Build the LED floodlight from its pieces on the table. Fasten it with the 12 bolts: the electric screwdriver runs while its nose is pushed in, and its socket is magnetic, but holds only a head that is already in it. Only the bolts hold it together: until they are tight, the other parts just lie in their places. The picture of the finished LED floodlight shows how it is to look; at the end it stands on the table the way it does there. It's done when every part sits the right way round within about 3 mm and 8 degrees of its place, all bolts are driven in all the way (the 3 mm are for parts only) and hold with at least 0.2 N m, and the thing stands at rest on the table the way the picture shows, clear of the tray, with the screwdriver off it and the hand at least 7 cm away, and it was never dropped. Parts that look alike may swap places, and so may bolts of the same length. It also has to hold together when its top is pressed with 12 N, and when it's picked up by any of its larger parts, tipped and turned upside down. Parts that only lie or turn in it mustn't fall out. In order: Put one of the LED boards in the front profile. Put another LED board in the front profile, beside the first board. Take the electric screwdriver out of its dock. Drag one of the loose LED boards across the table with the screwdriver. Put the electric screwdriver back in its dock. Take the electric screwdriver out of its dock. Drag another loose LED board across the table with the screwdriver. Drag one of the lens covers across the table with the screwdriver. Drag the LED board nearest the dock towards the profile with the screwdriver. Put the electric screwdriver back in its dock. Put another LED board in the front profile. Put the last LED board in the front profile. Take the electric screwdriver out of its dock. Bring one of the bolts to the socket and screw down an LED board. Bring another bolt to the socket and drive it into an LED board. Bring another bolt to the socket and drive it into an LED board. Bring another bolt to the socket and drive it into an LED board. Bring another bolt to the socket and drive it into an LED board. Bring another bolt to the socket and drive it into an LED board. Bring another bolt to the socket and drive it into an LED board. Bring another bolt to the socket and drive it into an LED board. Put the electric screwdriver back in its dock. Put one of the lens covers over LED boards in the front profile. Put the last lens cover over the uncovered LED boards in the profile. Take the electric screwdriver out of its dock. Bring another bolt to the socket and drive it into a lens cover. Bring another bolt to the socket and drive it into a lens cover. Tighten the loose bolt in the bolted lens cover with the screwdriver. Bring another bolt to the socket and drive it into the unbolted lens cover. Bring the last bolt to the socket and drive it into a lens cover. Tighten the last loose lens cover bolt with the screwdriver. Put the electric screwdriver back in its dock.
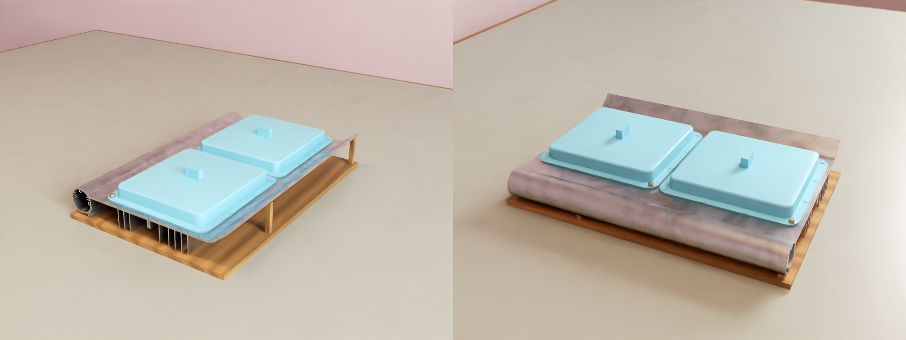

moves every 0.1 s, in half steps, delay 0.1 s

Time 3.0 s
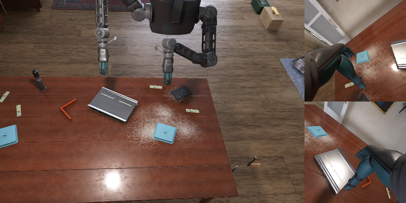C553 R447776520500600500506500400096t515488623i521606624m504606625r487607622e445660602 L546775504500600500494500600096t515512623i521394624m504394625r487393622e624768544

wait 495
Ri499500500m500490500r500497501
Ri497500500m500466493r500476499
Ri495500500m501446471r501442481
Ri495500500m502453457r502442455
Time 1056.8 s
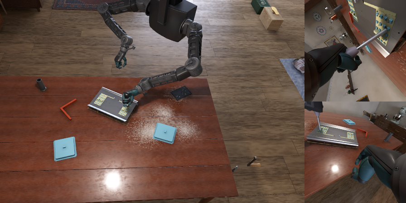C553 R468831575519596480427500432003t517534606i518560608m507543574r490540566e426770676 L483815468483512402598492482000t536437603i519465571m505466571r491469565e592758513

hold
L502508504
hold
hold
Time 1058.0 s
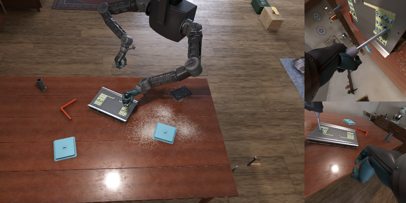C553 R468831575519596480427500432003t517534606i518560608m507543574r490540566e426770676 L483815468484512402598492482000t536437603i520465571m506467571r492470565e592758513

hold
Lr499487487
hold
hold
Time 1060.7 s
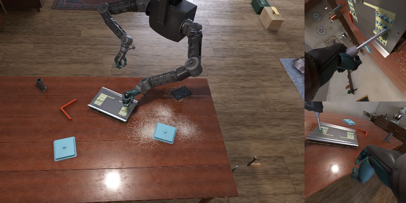C553 R468831575519596480427500432003t517534606i518560608m507543574r490540566e426770676 L483815468483512402598492482000t536437603i520465571m506466571r491469565e592758513

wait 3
Lr499488486
hold
Li501490486
hold
L502506504497500499500
L501498502
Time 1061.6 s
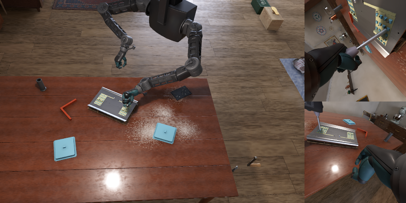C553 R468831575519596480427500432003t517534606i518560608m507543574r490540566e426770676 L483815468483512402598492482000t536437603i519465571m506466571r491469565e592758513

L501486502
L504470498501498502500r498488486
L505452493507496508500m499487488e516474496
L519444490518492516500
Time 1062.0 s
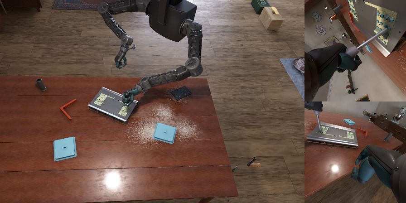C553 R469831575519596480427500432003t517534606i518560608m507543574r490540566e426770676 L483813468484511402598492483000t536437603i519465571m506466571r491469565e593757512

L536450487527488524500
L553480494538482532500m500487488
L563512502546478539500i502490486e559512504
L567538514549476544500r499488486
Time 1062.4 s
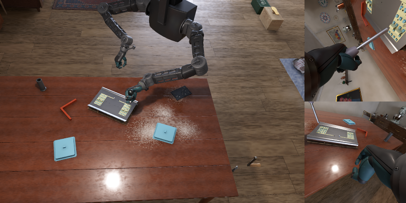C553 R469831575519596480427500432003t517534606i518560608m507543574r490540566e426770676 L493805466491531406599515495000t536437603i519465571m505466571r491469565e606755512

L564546522550474546500
L559552529549474544500
L552554533548476542500e543524513
L542548532540480535500
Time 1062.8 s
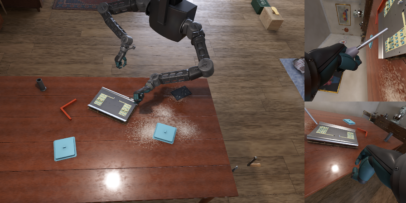C553 R469831575519596480427500432003t517534606i518560608m507543574r490540566e426770676 L506817472491561421587543524000t536437603i520465571m505466571r491469565e617761515

L529538525530484527500
L516522516518492516500
hold
Lm500487488
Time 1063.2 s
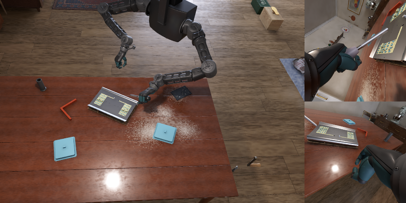C553 R469831575519596480427500432003t517534606i518560608m507543574r490540566e426770676 L511824477487573432576551540000t536437603i520465571m505466571r491469565e621764516

hold
hold
Lr500488486
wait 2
B500500501
B500500505
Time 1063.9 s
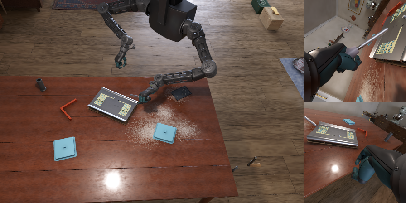C553 R469831575519596480427500432003t517534606i518560608m507543574r490540566e426770676 L511824477487572432576551540000t536437603i520465571m505466571r491469565e621764516

Lr499488486 B500500513
B500500523
B500500533
B500500541
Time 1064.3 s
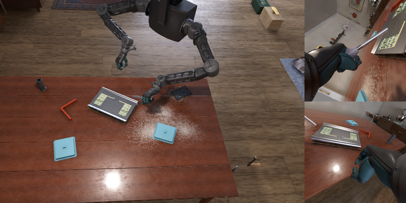C553 R473831569520596481432500427003t517534606i518560608m507543574r490540566e424770667 L522824475491572432573551545000t536437603i520465571m505466571r491469565e628764521

B500500549
B500500556
Lr498488486 B500500563
B500500568
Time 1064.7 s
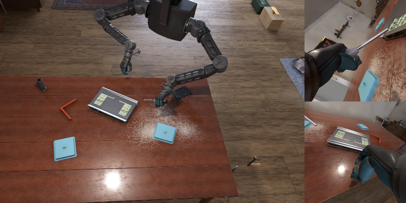C553 R483831558523596484442500418003t517534606i518560608m507543574r490540566e421770652 L545824471501572431566551554000t536437603i520465571m505466571r491469565e642764530

B500500573
B500500577
B500500580
B500500582
